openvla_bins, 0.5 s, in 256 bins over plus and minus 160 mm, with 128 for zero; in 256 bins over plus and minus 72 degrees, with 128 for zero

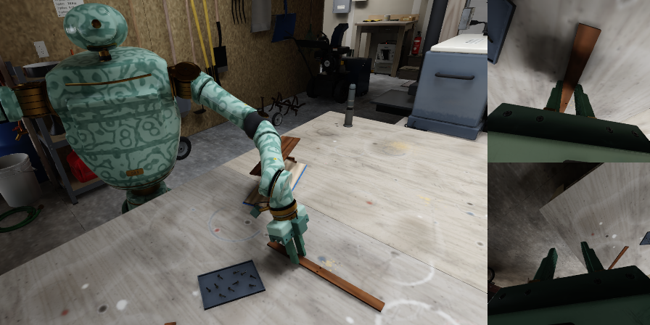R -611 59 631, 16 95 27, 89 -25 37, 46. L 142 241 748, 31 92 25, 66 -40 63, 23. Base. Camera 601, -6 -87 -48

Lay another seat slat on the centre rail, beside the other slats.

128 128 128 128 128 128 107 99 89 122 122 109 131 30 128 128 128
